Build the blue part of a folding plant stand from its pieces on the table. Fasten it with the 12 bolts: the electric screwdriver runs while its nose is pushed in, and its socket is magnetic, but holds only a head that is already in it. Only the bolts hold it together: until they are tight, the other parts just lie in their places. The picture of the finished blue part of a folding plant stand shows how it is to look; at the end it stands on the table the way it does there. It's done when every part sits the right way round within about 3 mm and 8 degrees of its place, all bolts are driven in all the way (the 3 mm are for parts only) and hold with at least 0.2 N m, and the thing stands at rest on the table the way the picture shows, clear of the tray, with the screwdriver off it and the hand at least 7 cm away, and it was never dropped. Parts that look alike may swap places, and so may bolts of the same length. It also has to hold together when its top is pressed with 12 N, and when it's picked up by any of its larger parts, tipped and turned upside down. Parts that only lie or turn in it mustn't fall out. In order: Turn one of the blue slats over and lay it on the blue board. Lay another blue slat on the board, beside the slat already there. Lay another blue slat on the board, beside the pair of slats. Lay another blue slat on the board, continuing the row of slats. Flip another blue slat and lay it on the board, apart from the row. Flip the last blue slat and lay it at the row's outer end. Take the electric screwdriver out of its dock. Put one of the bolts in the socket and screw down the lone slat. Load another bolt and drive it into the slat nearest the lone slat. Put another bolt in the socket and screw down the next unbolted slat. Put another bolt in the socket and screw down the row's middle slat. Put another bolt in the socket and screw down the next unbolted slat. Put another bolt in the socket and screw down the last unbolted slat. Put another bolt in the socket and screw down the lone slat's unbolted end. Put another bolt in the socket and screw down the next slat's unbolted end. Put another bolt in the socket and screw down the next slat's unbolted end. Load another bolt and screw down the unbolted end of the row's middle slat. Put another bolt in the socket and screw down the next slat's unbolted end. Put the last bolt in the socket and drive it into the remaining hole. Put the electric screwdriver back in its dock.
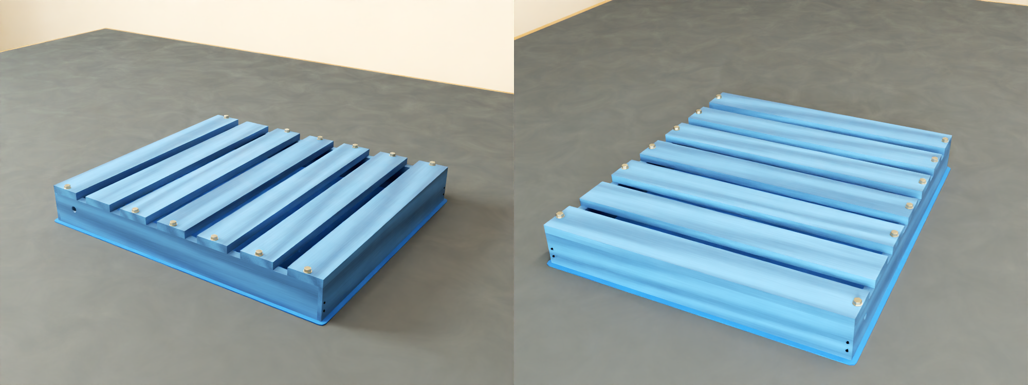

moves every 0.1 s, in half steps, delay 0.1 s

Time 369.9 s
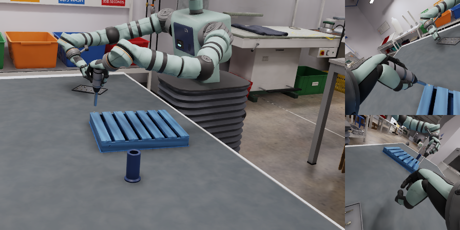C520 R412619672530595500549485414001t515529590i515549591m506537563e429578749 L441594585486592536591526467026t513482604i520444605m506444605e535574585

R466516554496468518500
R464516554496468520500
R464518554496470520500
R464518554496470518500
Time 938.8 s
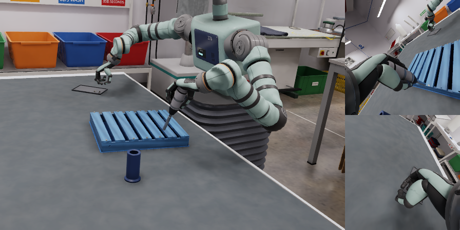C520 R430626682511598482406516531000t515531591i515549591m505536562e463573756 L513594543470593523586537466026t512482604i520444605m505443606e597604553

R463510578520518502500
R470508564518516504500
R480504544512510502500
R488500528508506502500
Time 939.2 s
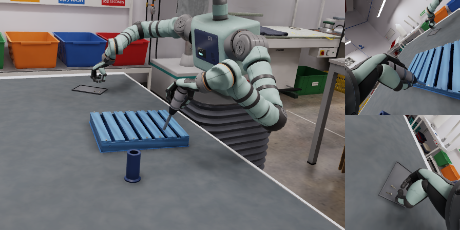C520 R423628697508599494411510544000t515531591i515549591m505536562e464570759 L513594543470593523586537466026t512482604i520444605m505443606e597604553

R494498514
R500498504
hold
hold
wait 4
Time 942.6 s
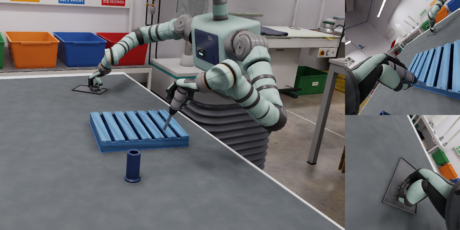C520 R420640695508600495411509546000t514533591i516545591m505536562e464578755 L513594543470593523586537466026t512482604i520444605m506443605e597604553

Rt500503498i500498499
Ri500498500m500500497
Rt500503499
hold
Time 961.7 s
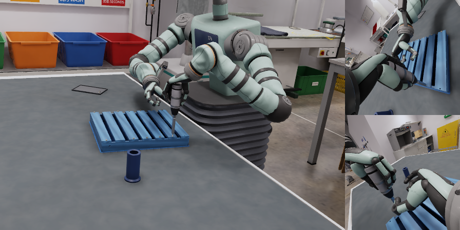C520 R505603563572539443438500422028t513511590i513567591m505536562e472596677 L513598556498600501592502461026t512482604i520445605m506443605e596593545

hold
Lt503474492
hold
R506500500
R512502494 L502496504
R522506488 L502498504
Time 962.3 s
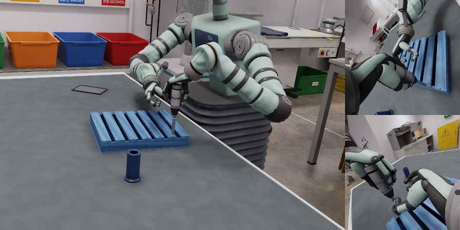C520 R506604562572539443438500422028t513511590i513567591m505536562e473597676 L513598556498600501592502461026t513482604i520444605m506443605e596593545

R528510482 L502500502
R532512480 L502500502
R530512482 L502500504
R524510486
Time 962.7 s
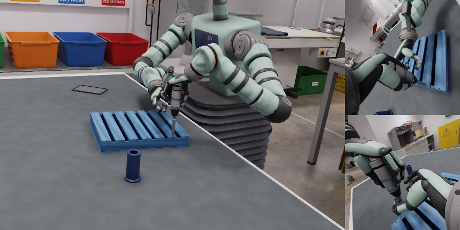C520 R512607557572539443438500421028t513511590i513567591m505536562e479599671 L513599556498600501592502461026t513482604i520444605m506443605e596593545

R518506490
R512502496
R506500500
hold
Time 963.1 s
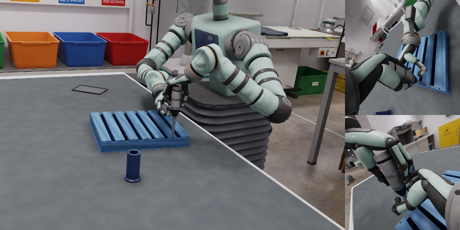C520 R515609555572539443438500422028t513511590i513567591m505536562e481600669 L513599557498600501592502461026t513482604i520445605m506443605e596594545

R504496502
Rt500502500i500498500
Rt501505500i501495500
Lm500512495
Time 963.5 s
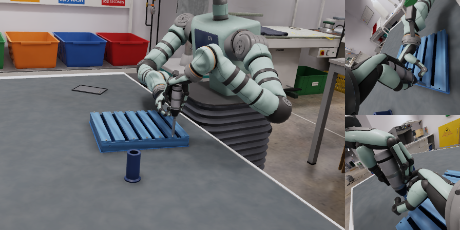C520 R515609555572539443438500422026t513513591i513566591m505536562e482600669 L513599557498600501592502461026t513482604i520445605m506444605e596594545

Rt501504500i501495500
Ri500495500
Ri500495500
Rt500501500i500495500
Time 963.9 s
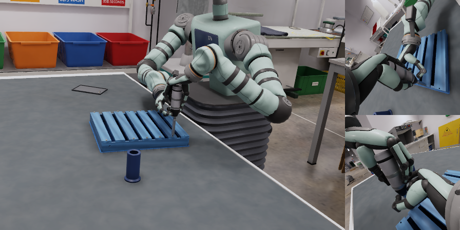C520 R515609555572539443438500422018t514517591i514559591m505536562e482600669 L513599557498600501592502461026t513482604i520445605m507443605e596594545

Rt500502500i500495500
Rt501504500i501495500
Rt501504500i500501500
L502496502
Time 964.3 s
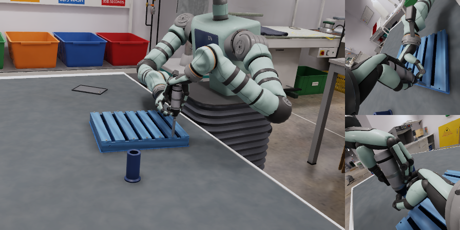C520 R515609555572539443438500422014t514519591i514556592m505536562e482600669 L513599557498600501592502461026t513482604i520445605m507443605e596594545

Rt500504499i501494498
Rt501509496i502488495m500500497
Rt501514494i503484492 L500496504
Rt501513495i502486493
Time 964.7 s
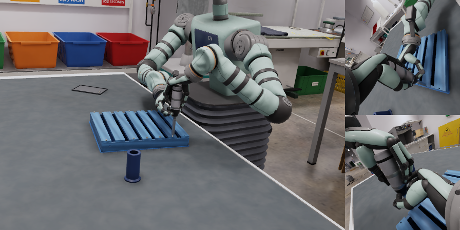C520 R515609555572539443438500422012t514521590i515555591m505537560e482600669 L513599557498600501592502461026t513482604i520445605m507443605e596594545

Rt502514495i503486493m500500497
Ri503486494
Rm500500497
Rm500500497
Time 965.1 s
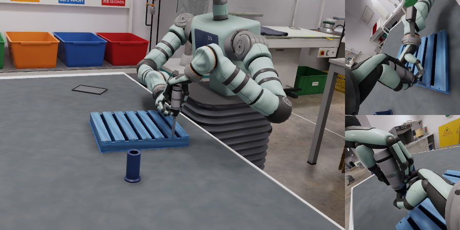C520 R515609555572539443438500422011t514522590i516555591m505537557e482600669 L513599557498600501592502461026t513482604i520445605m507443605e596593545

R502494502i501485493
Rm500500498
Rm500501498 Lt503474492
Lt503475492
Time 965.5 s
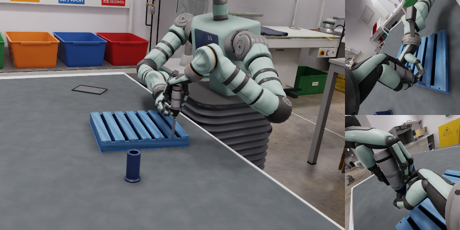C520 R515609555572539443438500422011t514522590i515555591m505537553e482600669 L513599556498600501592502461026t513482604i520445605m507443605e596593545

Lt501488497i499506498m499506498
Lt500501500i500499500m500500501
Lm500499500
L502498502t500501500i500498500m501498500
Lt500501500i500498500m500498499
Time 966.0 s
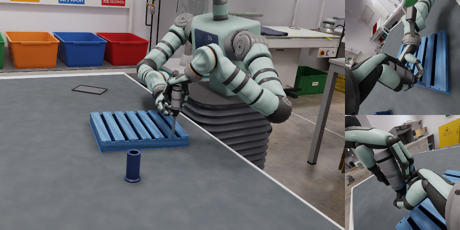C520 R515609555572539443438500422012t514522591i515555592m505538553e482600669 L513599556498600501592502461030t513485604i520443605m506442606e597594545

Lt500502500i500497500m500497500
Lt500503500i500494500m500494500
Lm499496500
Lt500501500
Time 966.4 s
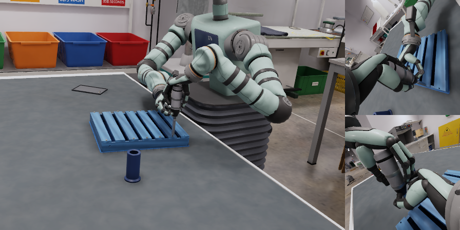C520 R515609555572539443438500422012t514522591i515555592m505538553e482600669 L513599556498600501592502461038t513488604i520437605m506437605e597594546

Lt500499500
L500496504
L500494504
L502494504498500500500t500499500
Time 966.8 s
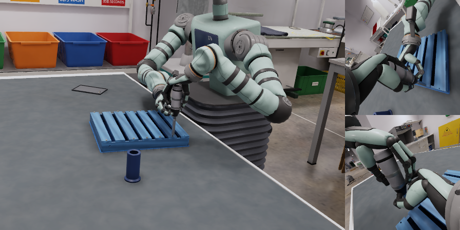C520 R515609555572539443438500422011t514522591i515555592m505538553e482600669 L513599557498600501592502461038t513487604i520436605m505436605e596593545

L504496504496500496500t500498500
hold
L500500502
R500498502 L500504502
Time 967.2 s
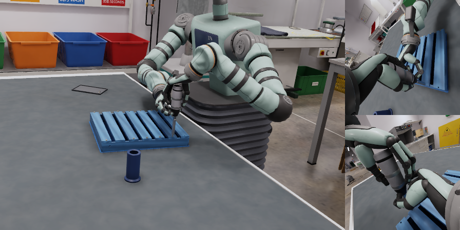C520 R515609555572539443438500422011t514522591i515555592m505538553e482600669 L513599557500600500592500461037t513486604i520436605m505436605e596592545

R502500502 L502504504
R502500504 L502504504e494512506
R502502504 L500506502
R500504502 L500506500
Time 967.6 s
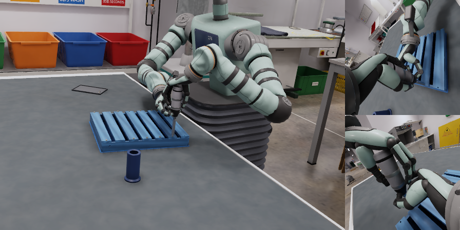C520 R515610555572539443438500422011t514522590i515555592m505538553e482600669 L513600557500600500592500461037t513485604i520436605m505436605e596594546

L500506500
R502500502
R502500502
hold
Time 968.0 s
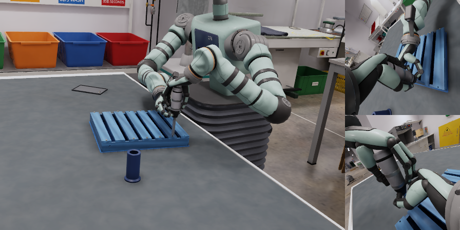C520 R515611555572539443438500422011t515523590i515555592m505538553e482600669 L513601557500600500592500461037t513485604i520436605m505436605e596594546

hold
L502502502i500504500m500503500
Li500505500m500505500
L500502502i500505500m500505500
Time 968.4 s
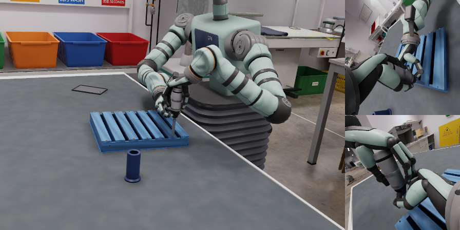C520 R515611555572539443438500422011t515523590i515555592m505538553e482600669 L514601557500600500592500461034t513485604i520439605m505439605e596594546

R500498502 Li500505500m500505500
L500502502i500505500m500505500
Li500505500m500500499
Lt500498500i499501500m500502499
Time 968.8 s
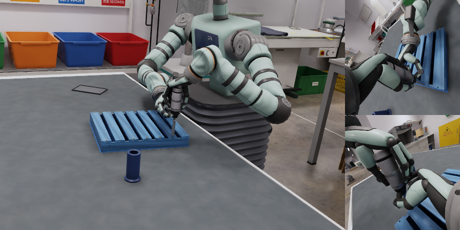C520 R515611555572539443438500422011t515522590i515555592m505538553e482600669 L513601557500600500592500461030t513485604i521444606m505442606e596595546

R502498502 Lt501488498i499505498m500506498
Lt502479495i498509497m499511497
L502502502t502474493i498513496m499513495
R500498502
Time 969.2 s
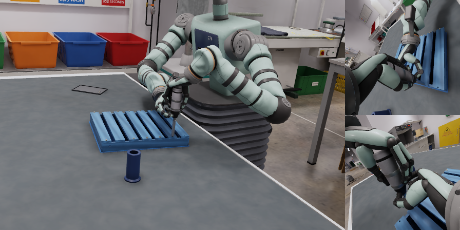C520 R515611555572539443438500422011t515523590i515555592m505538553e482600669 L513601557500600500592500461026t513482604i520445605m505443605e596595546

L500502502t502476493
R500498502
hold
R502498502 L500502502
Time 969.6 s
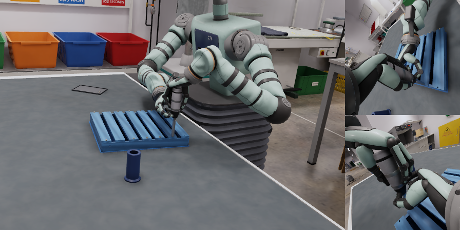C520 R515611555572539443438500422011t515523590i515555592m505538553e482600669 L513602557500600500592500461026t513482604i520445605m505443605e596595546

R502500502 L502504502
hold
Ri502485492 L500502502
hold
